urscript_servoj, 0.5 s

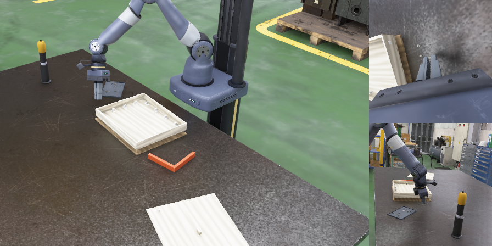R joints 31 47 86 35 47 -57, 526 -168 40, 28 33 -90, 8 -94 -32, 6. Torso joints 430. Base. Camera 1514 1369 1062, -60 -59 -54, -73 68 5
servoj([0.5407, 0.8212, 1.5090, 0.6196, 0.8289, -0.9992])
rq_move(241)
set_torso([0.430])
set_base([0.000, 0.000, 0.0000])

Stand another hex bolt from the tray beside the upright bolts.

servoj([0.4418, 0.8480, 1.4375, 0.4311, 0.7751, -1.3223])
rq_move(246)
